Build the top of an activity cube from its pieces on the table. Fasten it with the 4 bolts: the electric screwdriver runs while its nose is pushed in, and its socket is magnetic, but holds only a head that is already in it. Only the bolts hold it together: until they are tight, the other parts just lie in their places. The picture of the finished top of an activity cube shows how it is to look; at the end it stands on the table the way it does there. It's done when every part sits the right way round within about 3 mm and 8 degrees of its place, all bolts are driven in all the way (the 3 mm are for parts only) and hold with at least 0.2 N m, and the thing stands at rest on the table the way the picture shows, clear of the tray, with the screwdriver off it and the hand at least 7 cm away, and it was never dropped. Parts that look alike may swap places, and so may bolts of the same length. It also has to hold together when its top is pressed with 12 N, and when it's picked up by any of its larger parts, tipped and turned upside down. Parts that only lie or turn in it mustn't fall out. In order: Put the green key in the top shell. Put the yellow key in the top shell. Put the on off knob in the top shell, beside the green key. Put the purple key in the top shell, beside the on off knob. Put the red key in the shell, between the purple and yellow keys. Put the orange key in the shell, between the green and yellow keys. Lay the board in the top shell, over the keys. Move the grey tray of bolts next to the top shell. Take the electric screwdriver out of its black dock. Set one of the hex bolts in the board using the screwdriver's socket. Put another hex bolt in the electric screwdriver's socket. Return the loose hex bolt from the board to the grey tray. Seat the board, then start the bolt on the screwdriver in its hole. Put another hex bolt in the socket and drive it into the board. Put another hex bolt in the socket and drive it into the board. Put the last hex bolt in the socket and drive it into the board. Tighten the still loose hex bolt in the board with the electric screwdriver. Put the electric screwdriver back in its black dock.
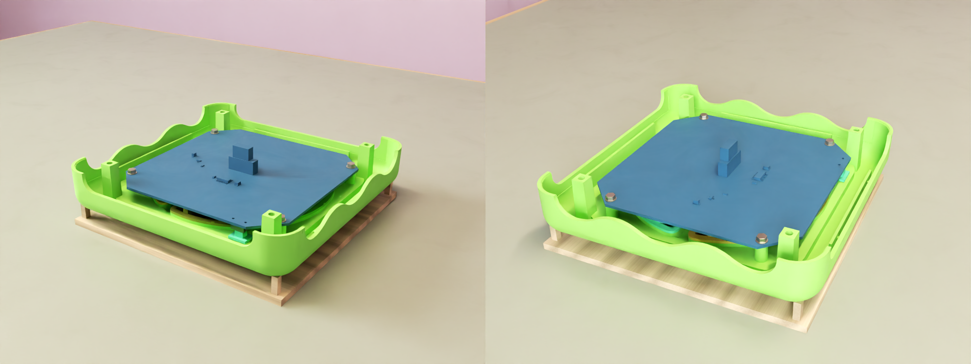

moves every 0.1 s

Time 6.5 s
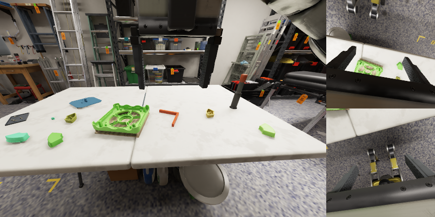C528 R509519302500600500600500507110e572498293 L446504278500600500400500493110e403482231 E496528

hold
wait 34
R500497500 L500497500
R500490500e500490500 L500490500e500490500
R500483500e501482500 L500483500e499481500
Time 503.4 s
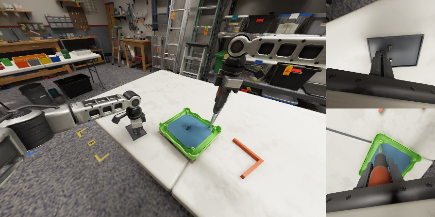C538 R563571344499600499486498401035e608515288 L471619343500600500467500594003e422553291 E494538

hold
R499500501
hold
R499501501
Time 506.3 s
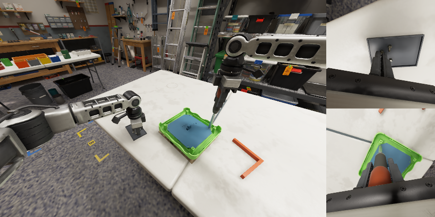C538 R563571345500600498485498401035e607515289 L471619343500600500467500594003e422553291 E494538

hold
R500500502
R501500500
R501501500
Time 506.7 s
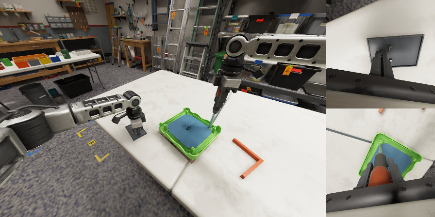C538 R563571344500600499485499401035e607515289 L471619343500600500467500594003e422553291 E494538

hold
hold
hold
hold
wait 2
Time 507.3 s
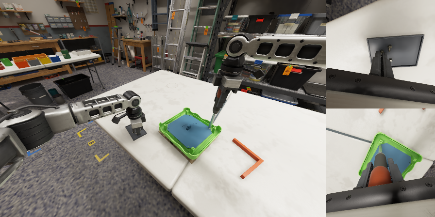C538 R563571344500600499485499401035e607515288 L471619343500600500467500594003e422553291 E494538

hold
hold
hold
hold
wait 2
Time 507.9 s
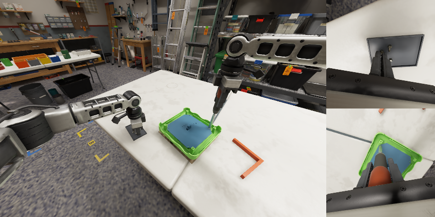C538 R563571344500600499485499401035e607515288 L471619343500600500467500594003e422553291 E494538

hold
hold
hold
hold
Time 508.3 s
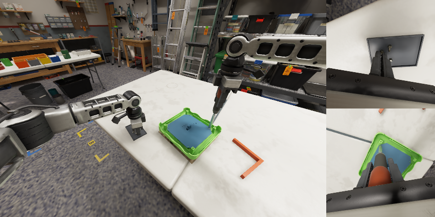C538 R563571344500600499485499401035e607515289 L471619343500600500467500594003e422553291 E494538

hold
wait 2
R500500501
hold
hold
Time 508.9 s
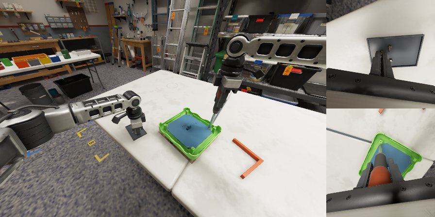C538 R563571344500600499485499401035e608515288 L471619343500600500467500594003e422553291 E494538

R501500503
R501500504
R502500505
hold
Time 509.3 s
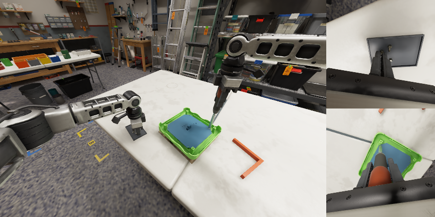C538 R563571345499600497486497401035e607515289 L471619343500600500467500594003e422553291 E494538

R501500504
hold
R500500501
R500501500
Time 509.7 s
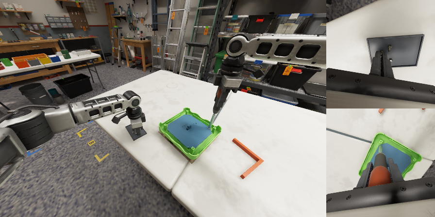C538 R563571344500600498485498401035e607515289 L471619343500600500467500594003e422553291 E494538

R500501501
hold
R501501503
hold
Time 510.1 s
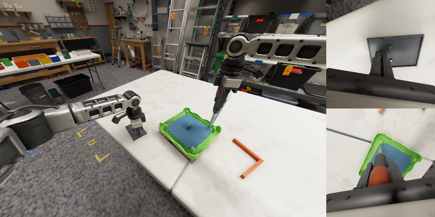C538 R563571344500600498486498401035e607515289 L471619343500600500467500594003e422553291 E494538

hold
hold
hold
hold
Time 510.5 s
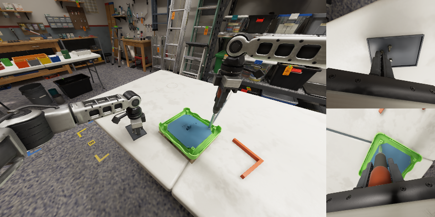C538 R563571344500600498485498401035e607515289 L471619343500600500467500594003e422553291 E494538

hold
hold
R501501502
hold
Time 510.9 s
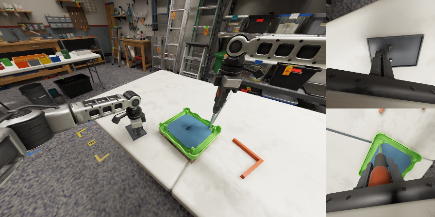C538 R563571344500600498485498401035e607515289 L471619343500600500467500594003e422553291 E494538

hold
hold
hold
hold
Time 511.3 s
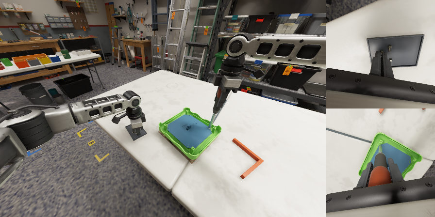C538 R563571344500600498485498401035e607515289 L471619343500600500467500594003e422553291 E494538

hold
hold
R501501502
hold
